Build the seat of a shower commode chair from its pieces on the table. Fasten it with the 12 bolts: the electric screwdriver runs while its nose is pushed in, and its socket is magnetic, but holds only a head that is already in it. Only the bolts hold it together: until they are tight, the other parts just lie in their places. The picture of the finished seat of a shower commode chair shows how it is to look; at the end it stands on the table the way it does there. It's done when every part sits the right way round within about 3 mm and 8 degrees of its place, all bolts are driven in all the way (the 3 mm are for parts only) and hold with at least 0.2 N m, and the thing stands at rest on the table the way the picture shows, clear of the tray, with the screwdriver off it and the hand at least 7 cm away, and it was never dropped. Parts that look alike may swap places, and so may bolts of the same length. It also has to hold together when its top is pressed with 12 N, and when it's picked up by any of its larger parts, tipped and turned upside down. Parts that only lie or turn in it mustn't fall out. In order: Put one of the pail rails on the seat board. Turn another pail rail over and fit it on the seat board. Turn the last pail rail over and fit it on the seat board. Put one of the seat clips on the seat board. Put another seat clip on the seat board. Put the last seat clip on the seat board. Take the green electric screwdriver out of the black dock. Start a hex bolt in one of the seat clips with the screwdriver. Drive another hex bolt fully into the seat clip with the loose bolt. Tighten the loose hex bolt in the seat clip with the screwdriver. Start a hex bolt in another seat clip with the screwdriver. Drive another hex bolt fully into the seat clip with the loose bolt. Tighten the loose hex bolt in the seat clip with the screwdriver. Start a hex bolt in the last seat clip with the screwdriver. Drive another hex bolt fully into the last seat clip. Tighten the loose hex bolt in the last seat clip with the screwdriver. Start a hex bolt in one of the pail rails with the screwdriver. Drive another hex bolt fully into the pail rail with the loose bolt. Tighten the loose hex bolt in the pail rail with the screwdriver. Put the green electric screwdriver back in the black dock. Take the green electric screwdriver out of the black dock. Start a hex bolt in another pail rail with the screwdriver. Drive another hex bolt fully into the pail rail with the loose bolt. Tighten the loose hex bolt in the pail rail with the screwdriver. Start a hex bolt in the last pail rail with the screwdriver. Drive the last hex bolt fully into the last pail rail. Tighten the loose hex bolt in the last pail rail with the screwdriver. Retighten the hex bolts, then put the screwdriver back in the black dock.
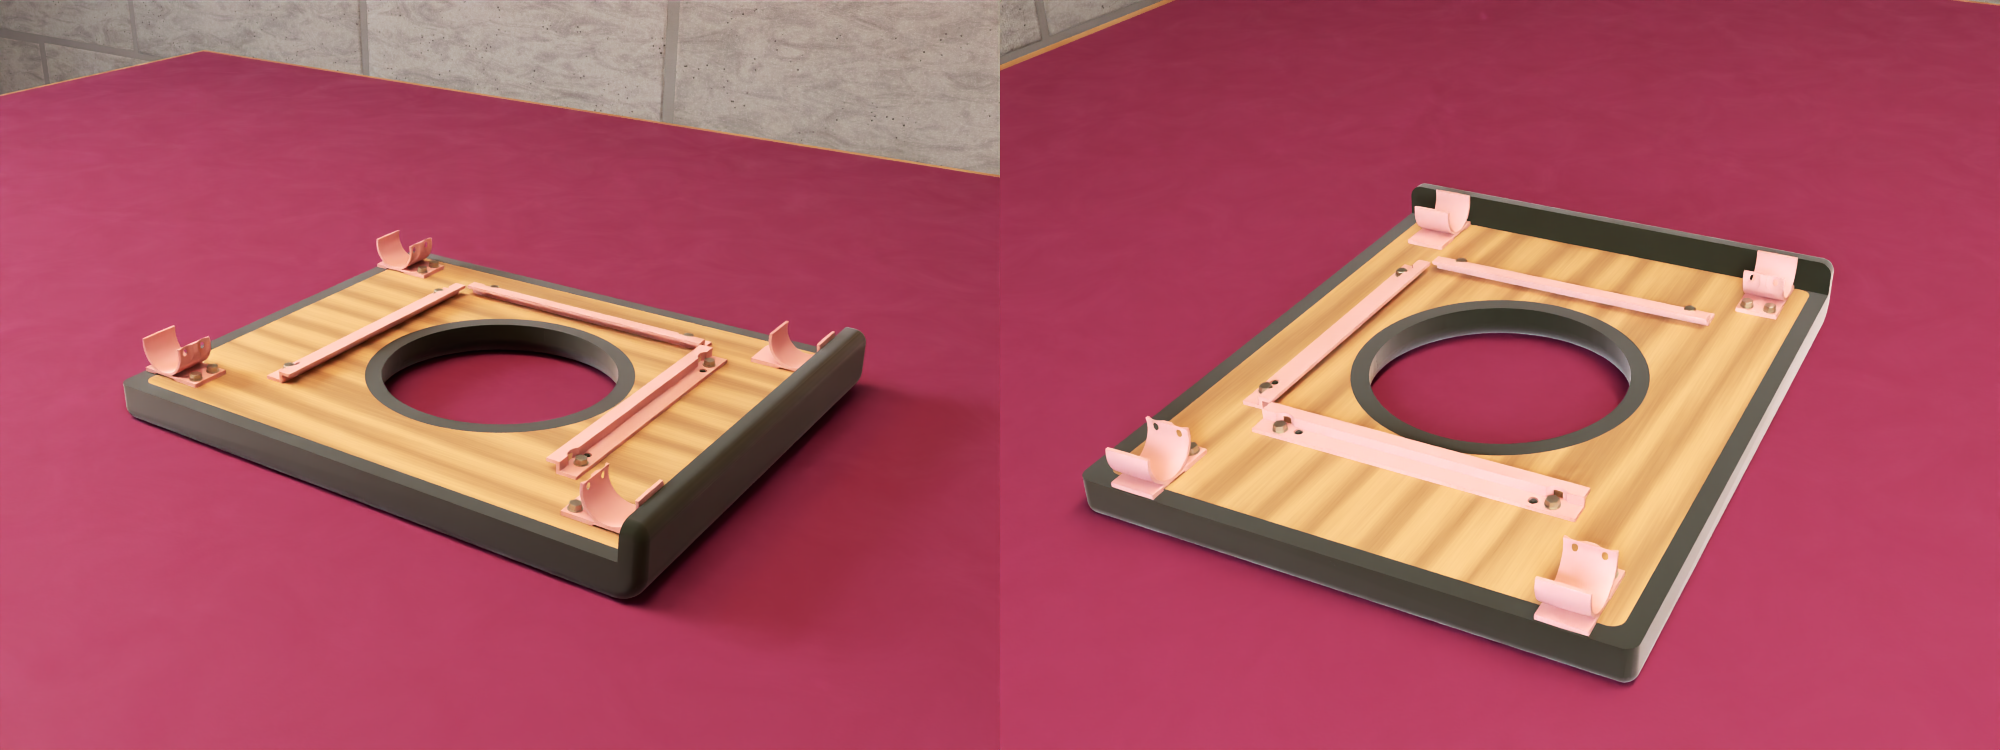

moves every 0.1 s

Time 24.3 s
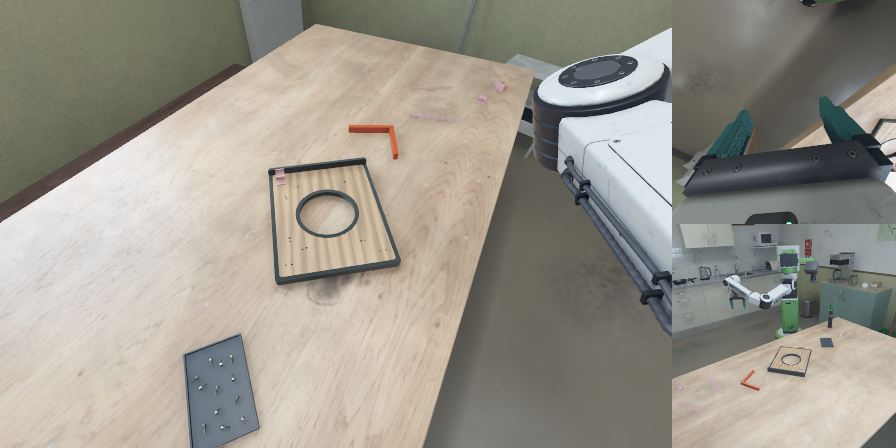C551 R642568305501600501409501458094e567543316 E475552

R501498501500500499500
R503495503500500498500
R505492505501501497500
R508489507501501495500e502501500
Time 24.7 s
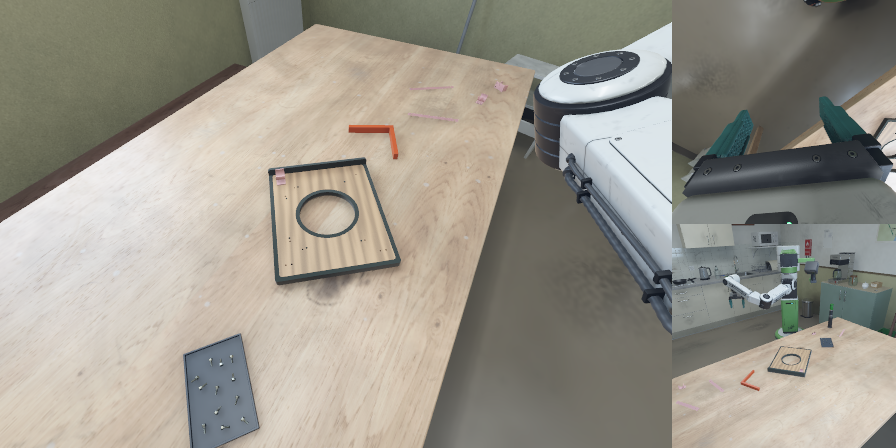C551 R644565307504600502409504459094e567542316 E475552

R509486509501501494500
R510484511501501493500e503501499
R511480513502501492500
R512478515502501490500e503501500
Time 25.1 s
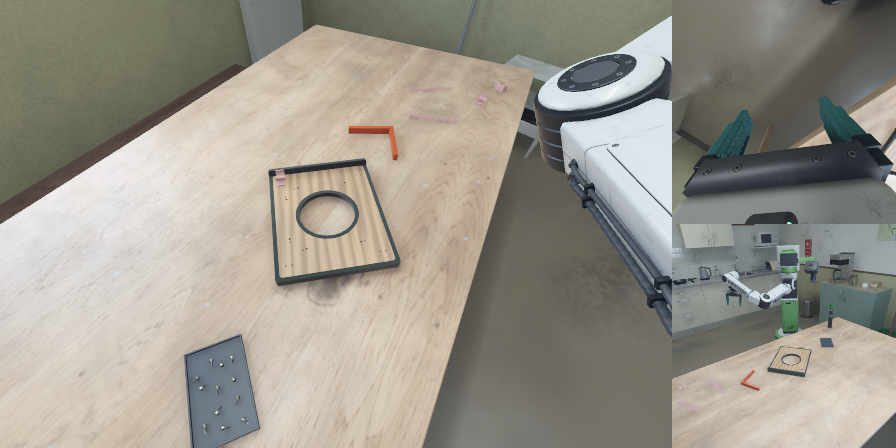C552 R644561316515599503410515460094e564545319 E475552

R512474517503501489500e504502500
R512470519503501488500e504501499
R511467521504501487500e503498499
R509466524504501487500e503500500
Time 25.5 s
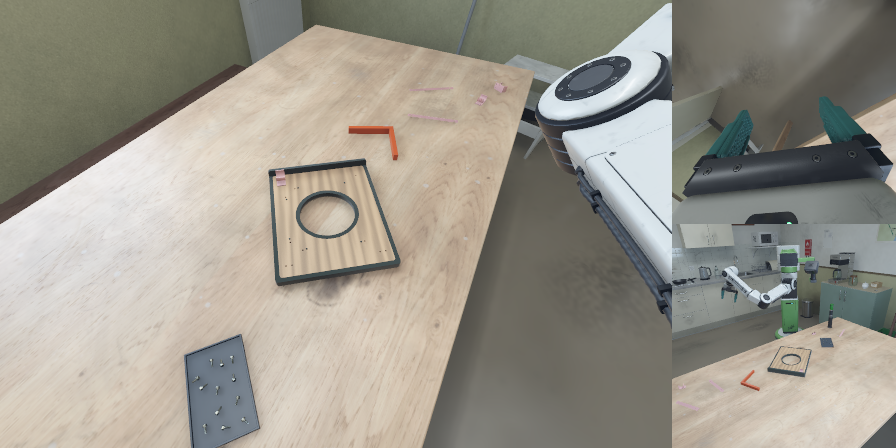C552 R650542323533594507413533463094e567538318 E475552

R506465526504501487500e504500500
R504461528504501486500e504500500
R502460530504501485500e503500499
R498461532504500485500e503501499
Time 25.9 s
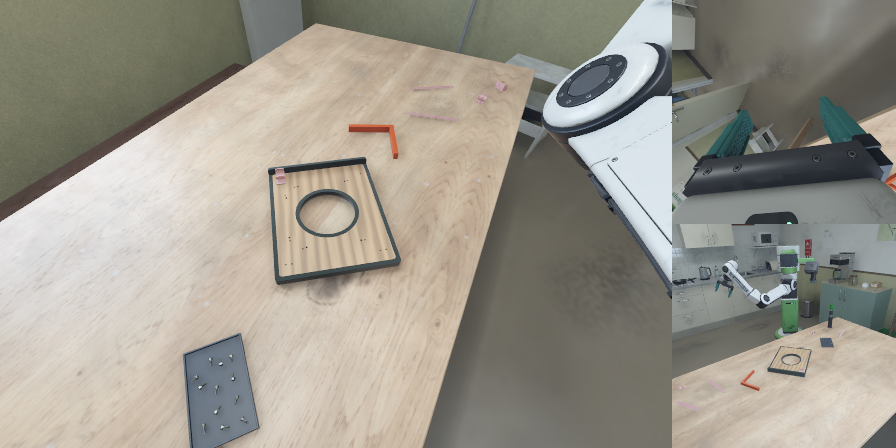C551 R655528333551585511421552466094e572541315 E475552

R495461534505499484500e503501499
R491463537505499484500e503503499
R486464539505498485500e503502500
R482467539505498485500e503502499
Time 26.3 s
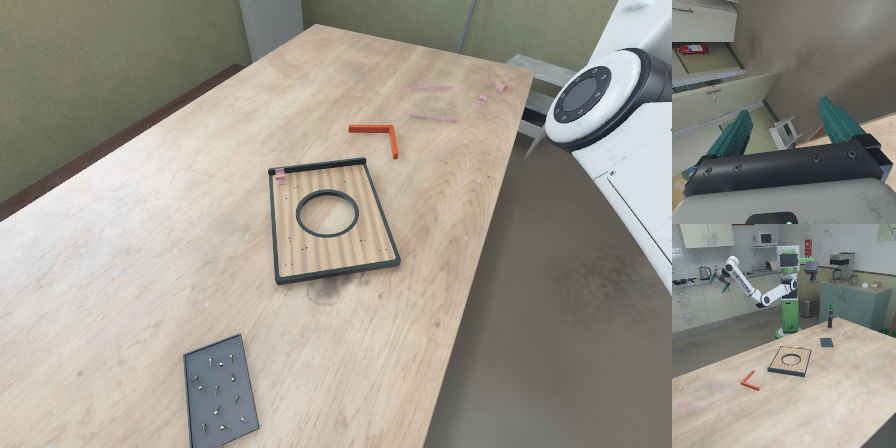C552 R647515348569571516435570470094e570543315 E475552

R479471540504497485500e503503499
R475475542504497486500e503503499
R472482543504496486500e504505499
R470483543504495486500e504503499
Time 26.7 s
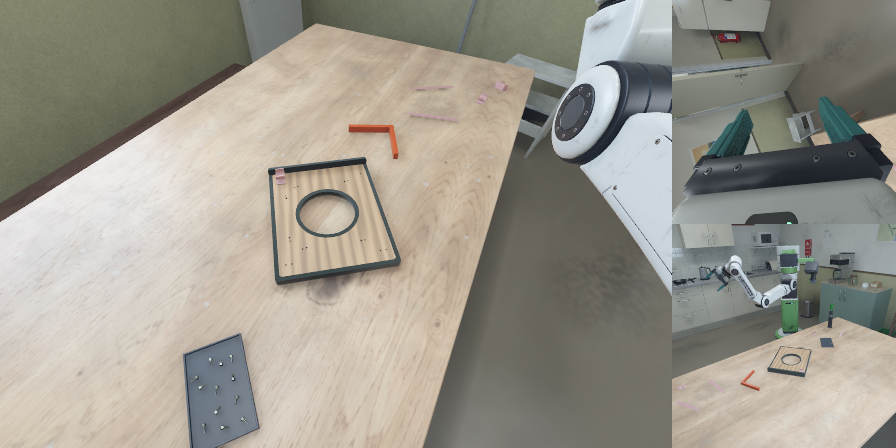C551 R639503367581553524454584471094e575542315 E475552

R467488544503493487500e503502499
R466491544501492487500e503501499
R464490544500490487500e504498500
R463492543499488488500e504497500
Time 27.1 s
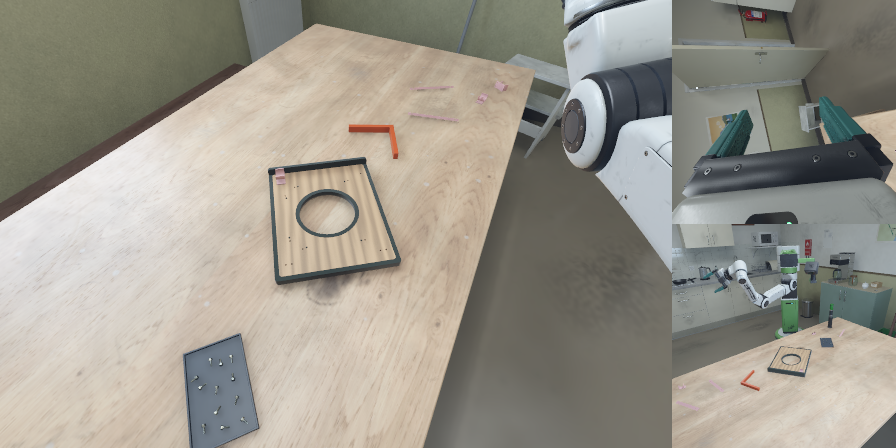C552 R622501386587537533474591467094e573544315 E475552

R462493542498486488500e504495500
R461494541497485488500e505492499
R463500540495485488500e505492499
R466504537494486489500e506492500
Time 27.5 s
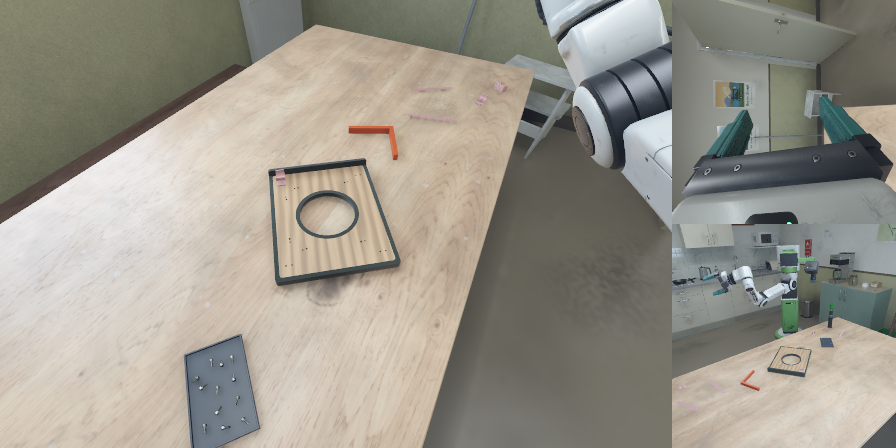C552 R603502407583525549498591458094e573542318 E475552

R469509534493487489500e506492500
R474513531492488490500e506492499
R478515528492489491500e507490499
R485523525491491491500e507493499
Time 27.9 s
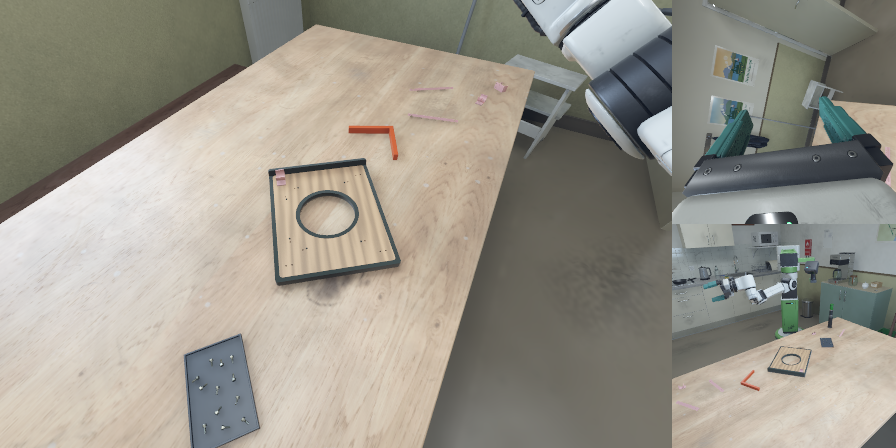C552 R595502418578519559517584449094e577532317 E475552

R491523522491493492500e507493499
R496525519491494493500e508493499
R502528516491495494500e508495499
R507524513491496494500e508492498
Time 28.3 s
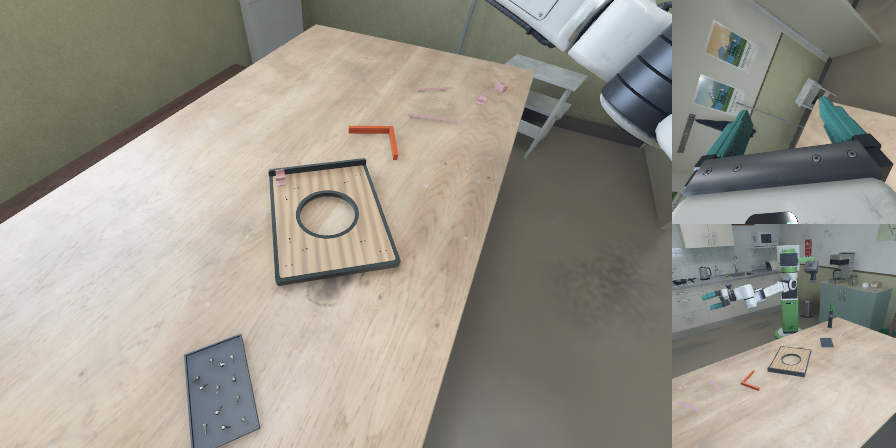C552 R593519427576519562530575441094e577536317 E475552

R510526511491498495500e508493498
R515526508492499496500e508495498
R518521505493500496500e508495498
R520519504494500496500e508493498
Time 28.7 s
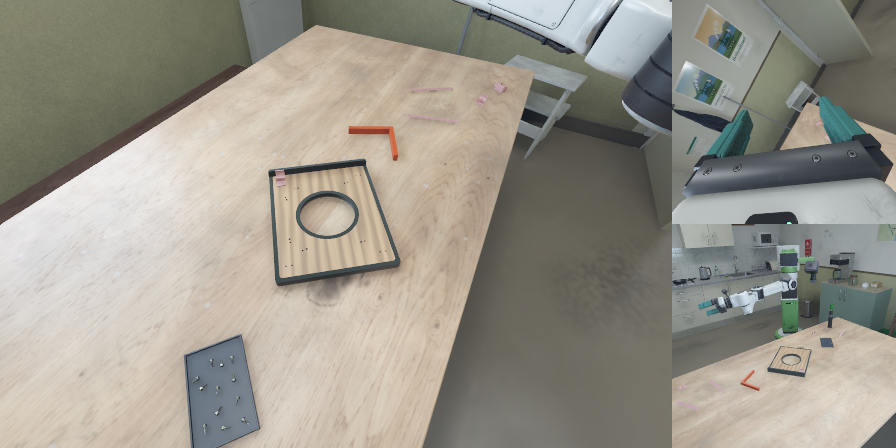C552 R601524429577520560535565433094e582526315 E475552

R522521503494501497500e507496498
R523514500494501497500e507493498
R523515499495502498500e507497498
R521511499496502498500
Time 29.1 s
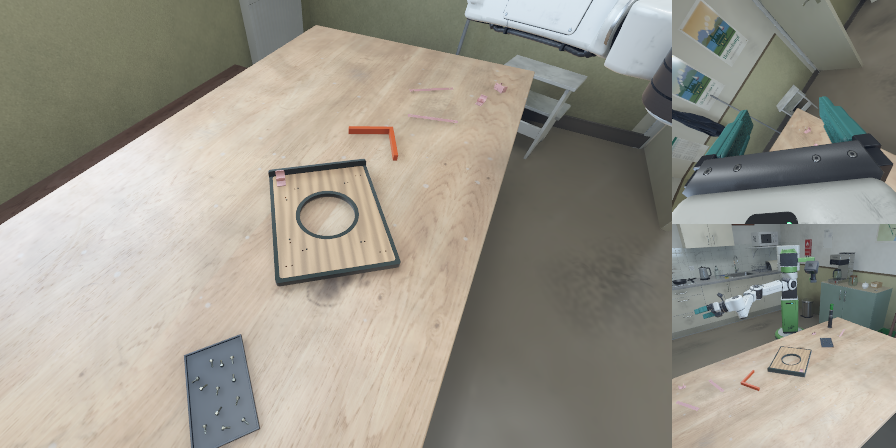C552 R609537431579522557536559427094e583531316 E475552

R521512498496502498500e505498498
R519507497497502499500
R518506496498502499500e506495498
R515506497498501499500
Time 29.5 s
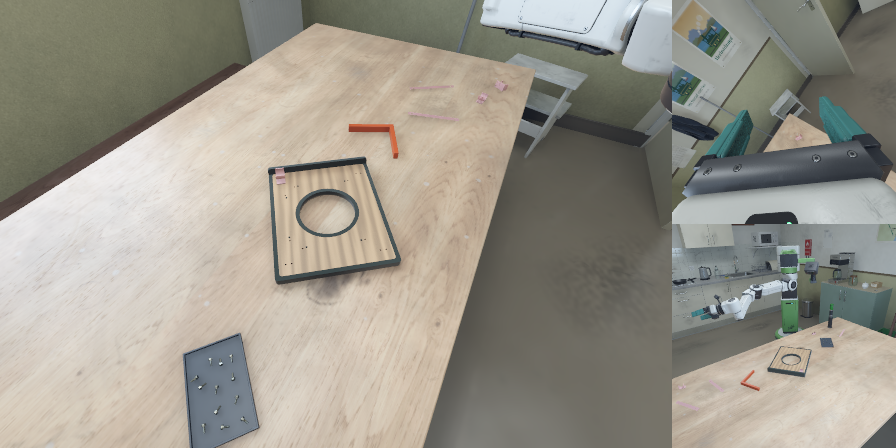C551 R622537426581522554535554424094e590526312 E475552

R514503497498501499500
R510505498498501499500e501499500
R506501499
R503500499
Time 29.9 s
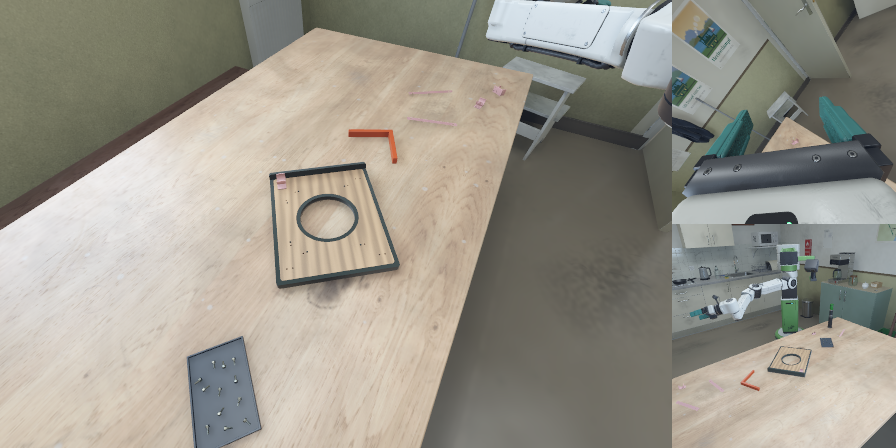C552 R624539428582522553535553423094e589526314 E475552

hold
hold
R500499500500501500500
hold
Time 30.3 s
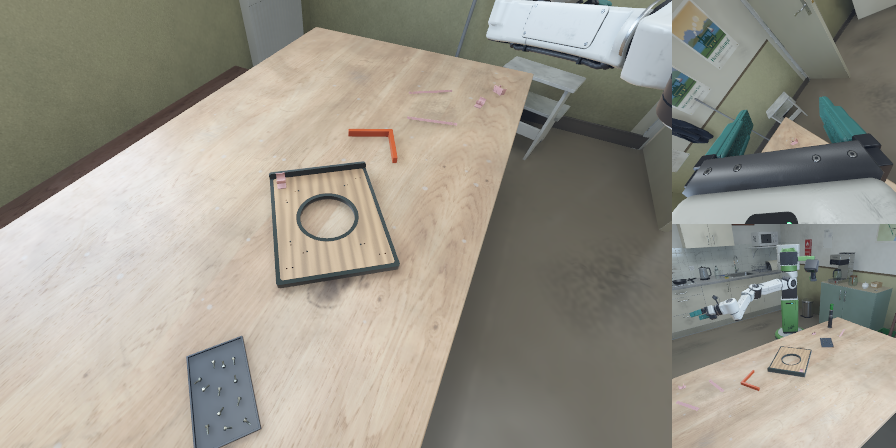C553 R625545424583522552534553422094e589532310 E475552

hold
hold
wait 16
R502501501501499501500
R505502503503498502500
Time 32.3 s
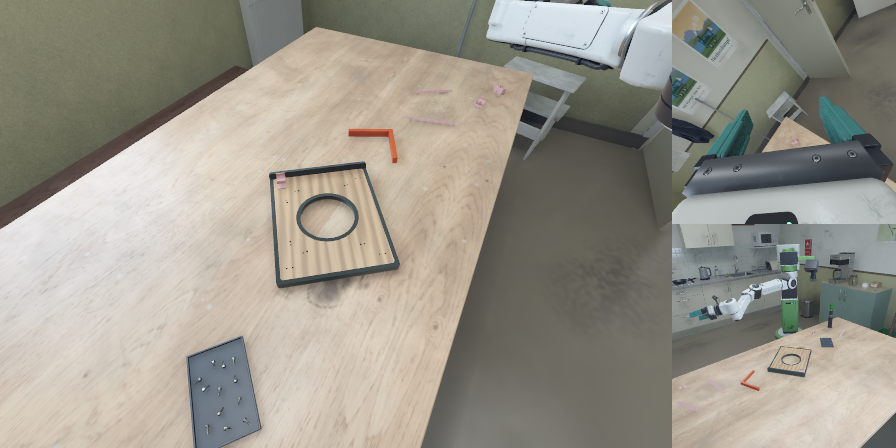C553 R625545424582523553535554423094e589532310 E475552

R509504505506497503500
R511506507508496504500
R514508508510494505500e512513494
R516510509512493507500
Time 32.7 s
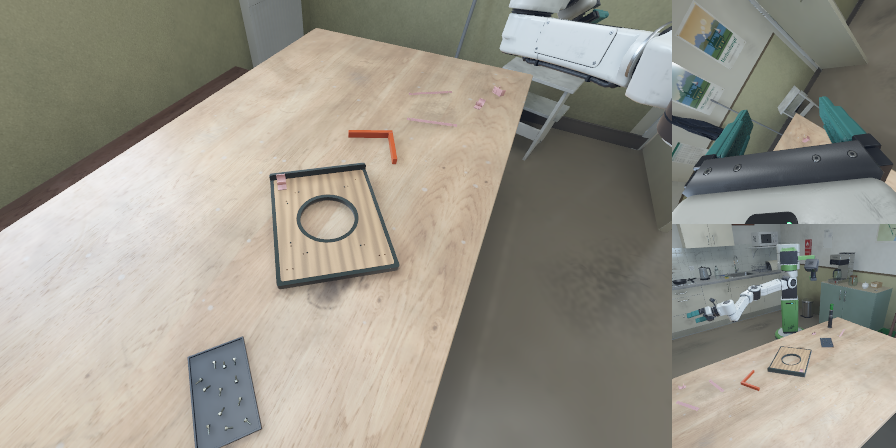C553 R630549427577521561535565433094e593537308 E475552

R519512509513492508500e517517492
R520513509513491508500
R520511508513490509500e519519489
R519509507513488509500
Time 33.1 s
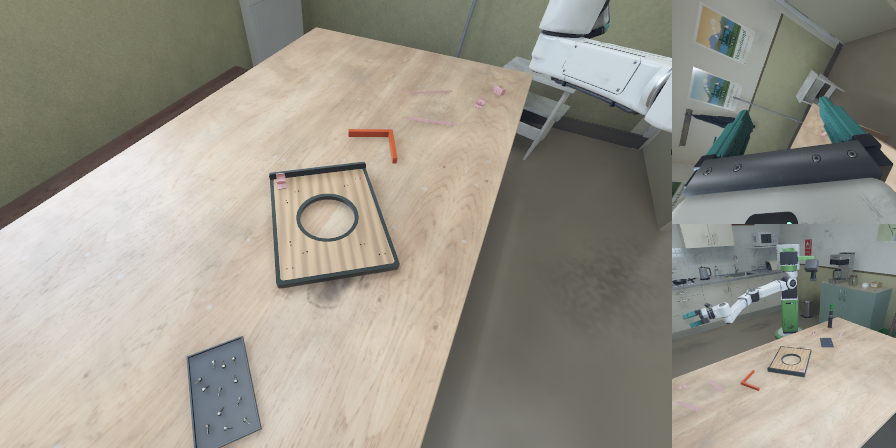C552 R638548435565517574534581452094e599537309 E475552

R516511507511486509500e518518487
R512506506509485508500
R505503506507483505500
R498498506505481502500e513509490
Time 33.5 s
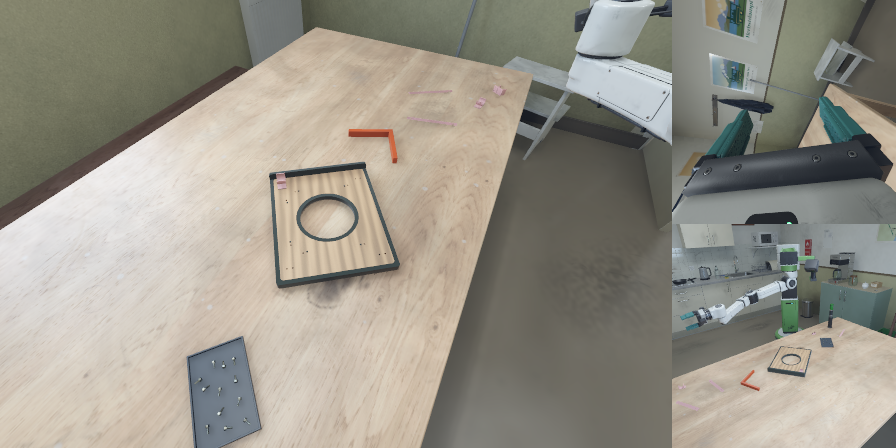C553 R643556434545512588534589470094e607548299 E475552

R490495506502479498500
R483491506499478495500
R477489505498477492500
R474489502497476490500
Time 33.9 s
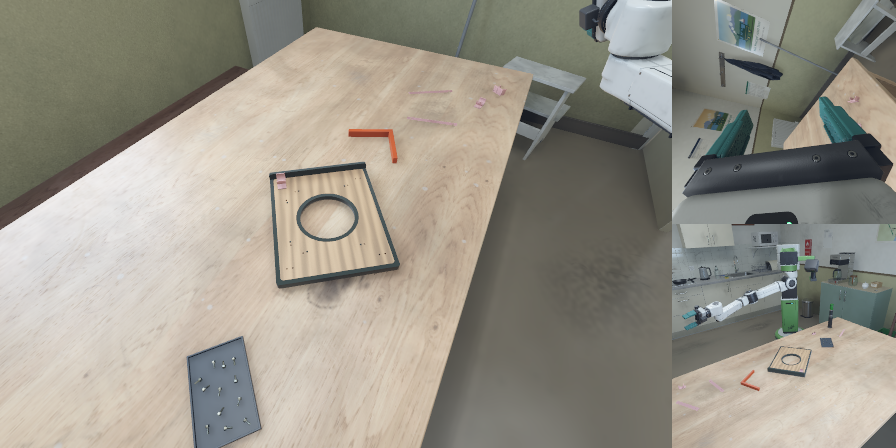C552 R634547441516511598549586483094e609544301 E475552

R472492498495476489500
R472493495495477488500e505491499
R473497492494478488500
R475502488493479489500e501494500
